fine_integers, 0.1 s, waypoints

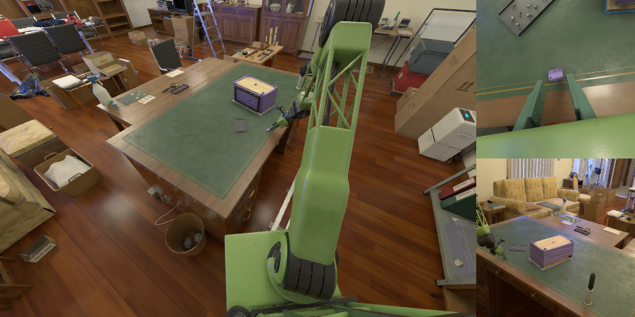R 854 -117 39, 32 50 -80, 85 -53 1, 39. Base. Head -5 50. Camera 16 188 737, 64 -6 -77, -9 -100 0
85381,-11731,3886,-23851,-13180,-7997,3864,0,0,0,-877,8741

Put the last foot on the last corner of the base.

85878,-11025,2028,-23857,-13171,-7996,3864,16,-14,-1,-987,8741
